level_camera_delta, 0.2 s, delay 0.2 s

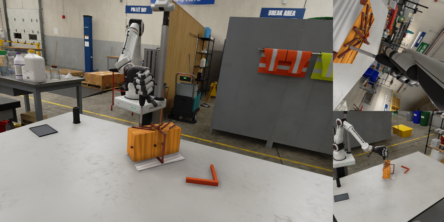R -107 189 783, -10 32 -94, 99 -2 -11, 0, tips 92 136 113, 31 50 89, 8 51 79, -17 52 71, -42 62 70. Base. Camera 503, 3 30 95, 100 -10 0

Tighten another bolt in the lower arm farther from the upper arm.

R517497498501474500501t499499500i500500497m500502500r500502498l500501499 B500500500
